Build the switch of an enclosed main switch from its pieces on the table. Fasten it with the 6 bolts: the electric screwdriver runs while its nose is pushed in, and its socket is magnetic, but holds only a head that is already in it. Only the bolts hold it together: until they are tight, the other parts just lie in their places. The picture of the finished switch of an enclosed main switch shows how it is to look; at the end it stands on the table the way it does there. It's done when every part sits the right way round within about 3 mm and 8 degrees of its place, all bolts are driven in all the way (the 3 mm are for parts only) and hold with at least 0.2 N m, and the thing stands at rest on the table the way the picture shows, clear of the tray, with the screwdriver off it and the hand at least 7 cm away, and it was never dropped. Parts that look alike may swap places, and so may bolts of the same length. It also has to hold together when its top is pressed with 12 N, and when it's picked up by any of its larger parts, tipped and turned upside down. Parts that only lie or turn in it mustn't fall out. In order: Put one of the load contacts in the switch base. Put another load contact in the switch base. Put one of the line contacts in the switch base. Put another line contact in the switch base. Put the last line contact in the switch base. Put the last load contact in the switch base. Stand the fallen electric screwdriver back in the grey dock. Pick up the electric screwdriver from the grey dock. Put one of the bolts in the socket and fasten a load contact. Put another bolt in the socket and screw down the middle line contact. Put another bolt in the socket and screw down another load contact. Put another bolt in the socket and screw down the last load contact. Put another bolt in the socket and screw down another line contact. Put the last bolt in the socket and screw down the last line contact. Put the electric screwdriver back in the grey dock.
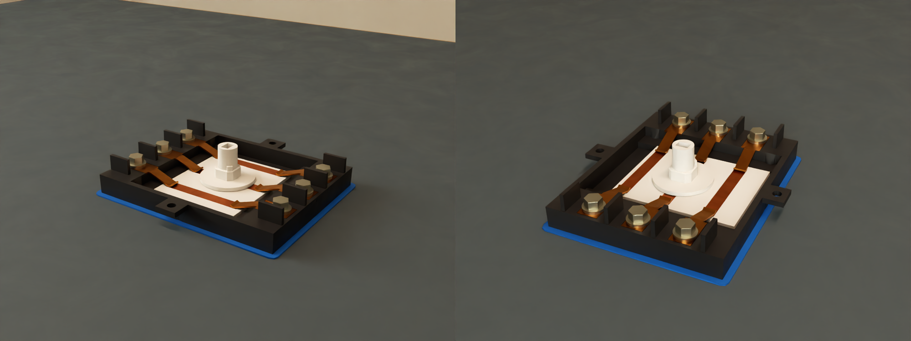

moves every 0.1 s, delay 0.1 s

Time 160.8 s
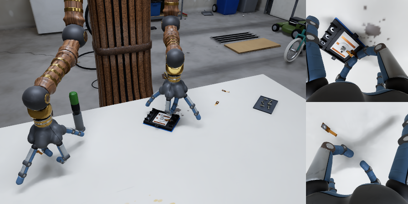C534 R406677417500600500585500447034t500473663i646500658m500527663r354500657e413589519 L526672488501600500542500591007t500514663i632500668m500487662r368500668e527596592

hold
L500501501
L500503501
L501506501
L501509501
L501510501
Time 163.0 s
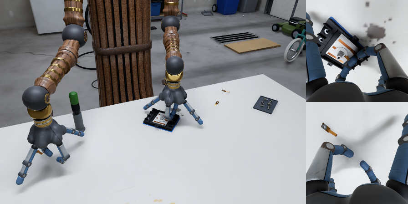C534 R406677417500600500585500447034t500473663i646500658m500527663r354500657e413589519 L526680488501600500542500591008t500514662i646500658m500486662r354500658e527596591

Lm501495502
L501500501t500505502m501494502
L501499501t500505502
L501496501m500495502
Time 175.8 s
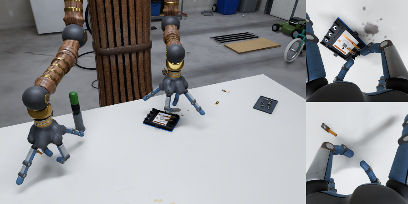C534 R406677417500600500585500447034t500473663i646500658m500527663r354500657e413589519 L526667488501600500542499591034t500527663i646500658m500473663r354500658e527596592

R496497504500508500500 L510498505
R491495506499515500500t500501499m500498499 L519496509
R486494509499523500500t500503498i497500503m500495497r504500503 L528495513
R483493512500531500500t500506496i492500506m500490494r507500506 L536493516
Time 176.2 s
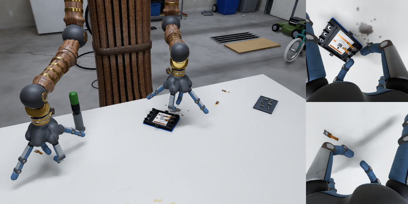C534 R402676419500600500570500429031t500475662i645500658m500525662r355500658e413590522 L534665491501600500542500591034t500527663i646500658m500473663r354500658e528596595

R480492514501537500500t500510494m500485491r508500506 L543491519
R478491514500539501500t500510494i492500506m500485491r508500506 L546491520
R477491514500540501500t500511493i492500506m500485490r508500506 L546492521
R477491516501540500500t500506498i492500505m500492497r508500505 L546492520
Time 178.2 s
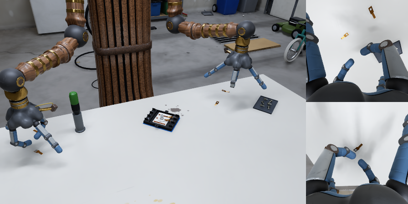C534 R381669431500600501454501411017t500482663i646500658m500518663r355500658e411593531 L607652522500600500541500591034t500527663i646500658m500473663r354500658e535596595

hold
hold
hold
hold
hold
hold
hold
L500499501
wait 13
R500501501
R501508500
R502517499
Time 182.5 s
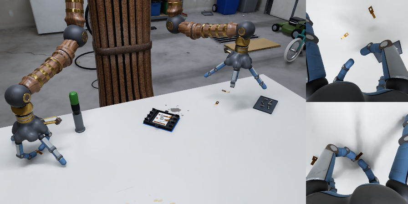C534 R382684431500600501454500411016t500482663i646500658m500518663r355500658e411592528 L607652522500600500541500591034t500527663i646500658m500473663r354500658e535596595

R500498502
R500500502
R500501501
R500501501m500499500
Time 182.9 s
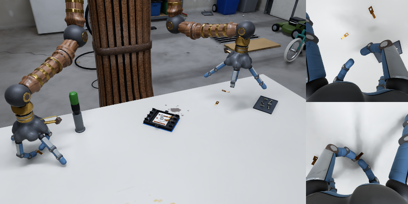C534 R382684431500600501454501411016t500482663i646500658m500518663r355500658e411592529 L607652522500600500541500591034t500527663i646500658m500473663r354500658e535596595

R500501501
Rm500499500
Rt500502499i498500502m500497498r502500502
Rt500503498i493500506m500495497r507500506
R500501501
Rt500502499i492500506r508500506
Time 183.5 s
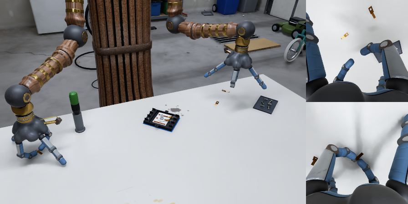C534 R382684431500600501454501411010t500484661i641500661m500514661r359500662e411592528 L607652522500600500541500591034t500527663i646500658m500473663r354500658e535596595

R499500501i492500506r507500506
Rt500501500i492500506r508500506
Ri492500506r508500506
Rt500501500i492500506m500499500r506500504
Rr506500504
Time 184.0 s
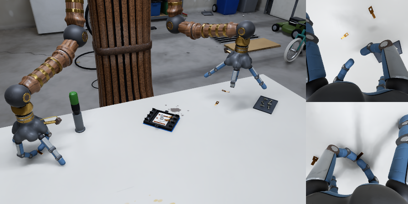C534 R382684431500600501454500411008t500485661i639500663m500513660r362500664e411592528 L607652522500600500541500591034t500527663i646500658m500473663r354500658e535596595

Rr507500505
Ri492500506m500498499r508500506
hold
Rt500501499r507500505
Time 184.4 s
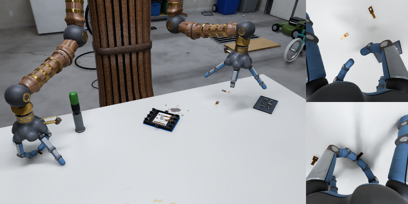C534 R382684431500600501454500411008t500485662i638500664m500513661r363500665e411592528 L607652522500600500541500591034t500527663i646500658m500473663r354500658e535596595

R500502501r505500504
Rt500502499
Rr505501503
Rr504501503
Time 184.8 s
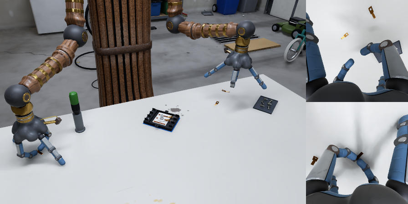C534 R382684431500600500454500411008t500486661i638499665m500513661r362499665e411592528 L607652522500600500541500591034t500527663i646500658m500473663r354500658e535596595

hold
hold
hold
R500501502
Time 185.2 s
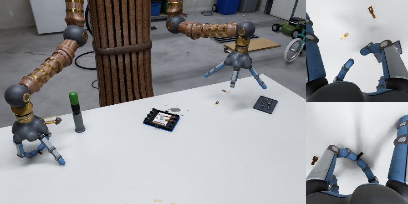C534 R382684431500600501454500411007t500486661i638499664m500513661r363500666e411592528 L607652522500600500541500591034t500527663i646500658m500473663r354500658e535596595

R500500502m500498499
R500497501t500501500
R500493501
R500491501m500498499
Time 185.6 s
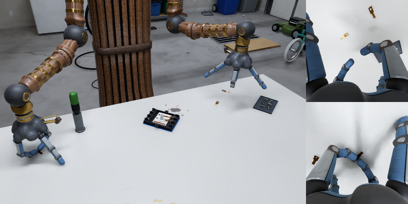C534 R382682431500600501454501411006t500486662i632500668m500512661r367500668e411592529 L607652522500600500541500591034t500527663i646500658m500473663r354500658e535596595

R500491501t500501499i497500502
R500494501
Rt500502499
R500498500i498500501
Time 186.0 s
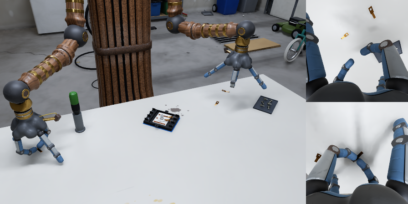C534 R382680431500600501454501411006t500486662i630500670m500512661r368500669e411592529 L607652522500600500541500591034t500527663i646500658m500473663r354500658e535596595

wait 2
Ri498500501
Rm500498499
Ri498500501
Ri498500501
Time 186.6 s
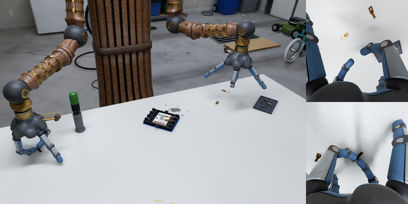C534 R382680431500600501454501411006t500487662i627500672m500512661r368500669e411592529 L607652522500600500541500591034t500527663i646500658m500473663r354500658e535596595

hold
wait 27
R501498501r498500498
R502495500i501500499m500499500r497500498
R507492498i502500499
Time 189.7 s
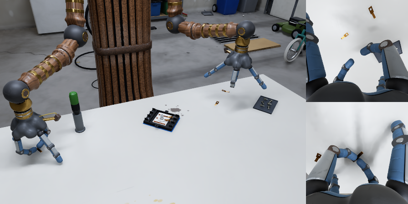C534 R382679431500600501454501411006t500487662i625500672m500512661r369500669e412592529 L607652522500600500541500591034t500527663i646500658m500473663r354500658e535596595

R514490495t500501500i503500498r495500496
R524491492i504500498r496500497
R535493488
R543495486i503500498m500498499r496500497
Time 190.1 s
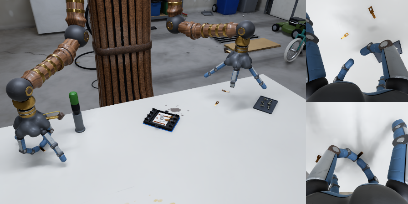C534 R390676428500600501454500411005t500487662i629500670m500512661r367500668e414592528 L607652522500600500541500591034t500527663i646500658m500473663r354500658e535596595

R547497485
R549498487i502500499
R551497492500499499500r497500498
R551497498
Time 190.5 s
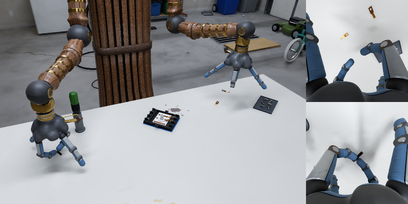C534 R412675421499600501454501411005t500487662i632500669m500512661r364500666e418591524 L607652522500600500541500591034t500527663i646500658m500473663r354500658e535596595

R550498501
R549498505i501500499
R548498508499499500500
R548498511
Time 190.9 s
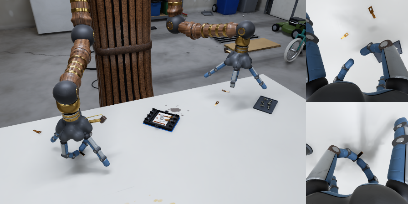C534 R435674422499600501454500411005t500487662i632500668m500512661r362500665e423591525 L607652522500600500541500591034t500527663i646500658m500473663r354500658e535596595

R549498513500499499500
R548499517
R546499520i499500500
R544499523500499499500
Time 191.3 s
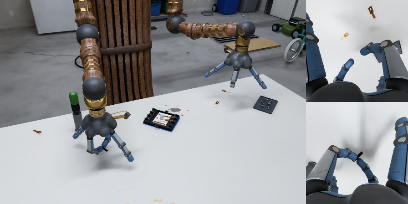C534 R456674429499600500455500411005t500487662i633500668m500512661r362500665e427591528 L607652522500600500541500591034t500527663i646500658m500473663r354500658e535596595

R543499525
R541499528
R539499532
R537499536500499499500
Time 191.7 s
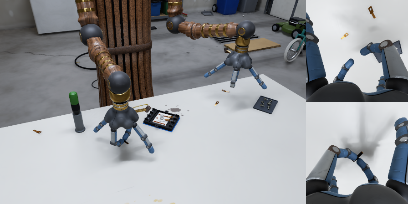C534 R476674440499600500456500410005t500487662i632500668m500512661r362500665e429593534 L607652522500600500541500591034t500527663i646500658m500473663r354500658e535596595

R534498538
R531497540501499499500
R529497542
R525498544
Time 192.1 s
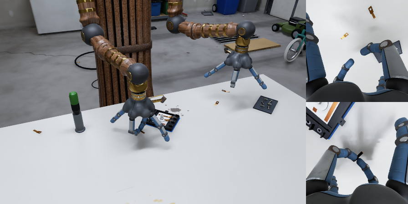C534 R491673457500600500457500410005t500487662i632500668m500512661r362500665e428594542 L607652522500600500541500591034t500527663i646500658m500473663r354500658e535596595

R522497546500499500500
R518498546
R516500543
R512501538
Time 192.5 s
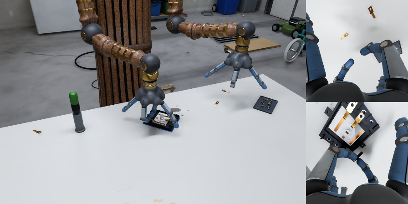C534 R501672478499600500458499409005t500487662i632500668m500512661r362500665e424596550 L607652522500600500541500591034t500527663i646500658m500473663r354500658e535596595

R508501530
R506500520
R502499510
R500499504
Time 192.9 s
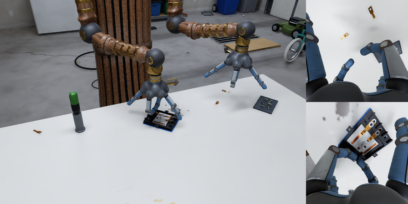C534 R505672489500600500458500409005t500487662i632500668m500512661r362500665e422596554 L607652522500600500541500591034t500527663i646500658m500473663r354500658e535596595

hold
hold
hold
hold
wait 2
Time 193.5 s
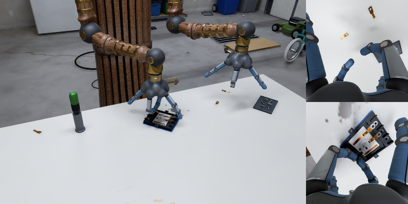C534 R505672490500600500458500409005t500487662i632500668m500512661r362500665e422596554 L607652522500600500541500591034t500527663i646500658m500473663r354500658e535596595

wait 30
R499502500
R499504500500499500500
R499506500
R499508500
R498510500500499499500
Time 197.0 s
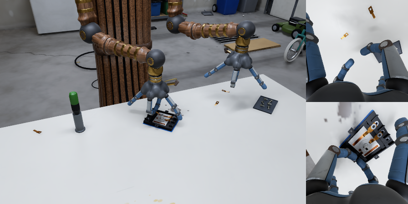C534 R505675489499600500459500409005t500487662i632500668m500512661r362500664e423596553 L607652522500600500541500591034t500527663i646500658m500473663r354500658e535596595

R498510500
R498508500
R499505500
R499503501
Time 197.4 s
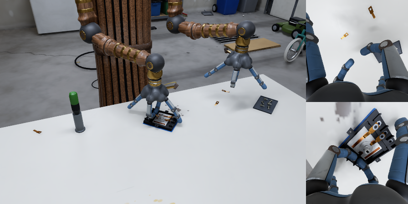C534 R504679489500600501459500409005t500487662i632500668m500512661r362500664e423596553 L607652522500600500541500591034t500527663i646500658m500473663r354500658e535596595

R499502500
R499502500
R499501500
hold
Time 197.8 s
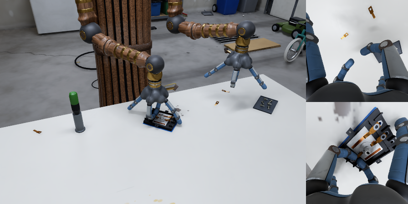C534 R504680489500600500459500409005t500487662i632500668m500512662r362500664e423596553 L607652522500600500541500591034t500527663i646500658m500473663r354500658e535596595

hold
Rm500499500
Rt500499500m500501500
hold
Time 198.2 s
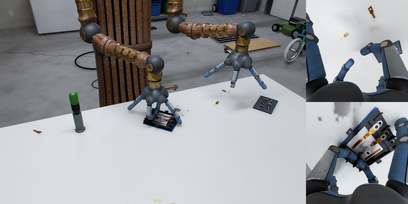C534 R504680489500600500459500409005t500487662i632500668m500512662r362500664e423596553 L607652522500600500541500591034t500527663i646500658m500473663r354500658e535596595

hold
R499500501m500501500
Rt500499500m500501500
Rt500496500m500503500
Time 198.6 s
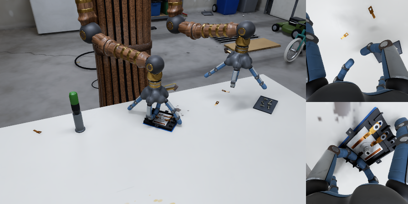C534 R504680489500600500459500409007t500486662i632500668m500513661r362500664e423596553 L607652522500600500541500591034t500527663i646500658m500473663r354500658e535596595

hold
Rt500498500i503500498r499500499
Rt500499501i508500495m500503501r496500496
R499498500i510500493r494500495
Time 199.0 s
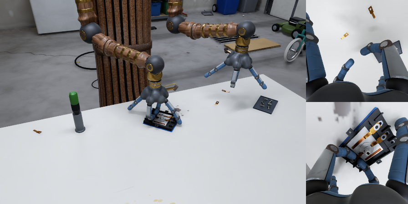C534 R504680489500600500459500409013t500483662i633500667m500515661r362500664e423596553 L607652522500600500541500591034t500527663i646500658m500473663r354500658e535596595

R499497500i510500493m500502501r494500495
R498495501i506500495r495500496
R498492501t500499500i504500496m500502500
R499485500t500495500m500505500
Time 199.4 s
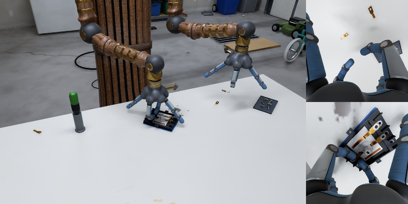C534 R504679489500600500459500409015t500483663i644500659m500517662r356500659e422596553 L607652522500600500541500591034t500527663i646500658m500473663r354500658e535596595

R499477500t500499500i502500498m500501500
R499475501t500494500m500506501
R499478501t500494500m500507501
R499485501
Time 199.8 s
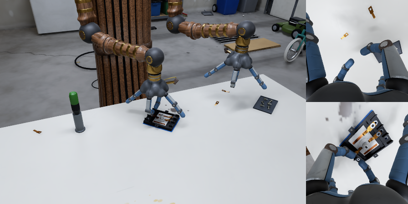C534 R504669489501600500459500409024t500478663i646500657m500521663r354500658e422596554 L607652522500600500541500591034t500527663i646500658m500473663r354500658e535596595

R500493500m500504500
hold
hold
hold
